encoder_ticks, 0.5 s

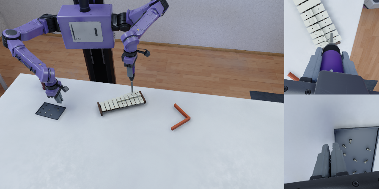R joints 103 31 68 86 79 92 -55, 543 -130 54, -7 3 -100, 97 -22 -7, 7. L joints 152 49 34 104 -26 -96 -43, 480 291 204, 0 -1 -100, -96 27 0, 37. Torso joints 631. Base. Camera 1466 341 1040, -70 1 -72, 2 100 -1
3221,2401,2824,3024,2950,3100,1425,7,3772,2608,2433,3234,1749,956,1553,37,631,0,0,2048

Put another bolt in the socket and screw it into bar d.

3294,2404,2663,3043,2838,3209,1426,9,3772,2614,2428,3237,1742,958,1551,27,631,0,0,2048
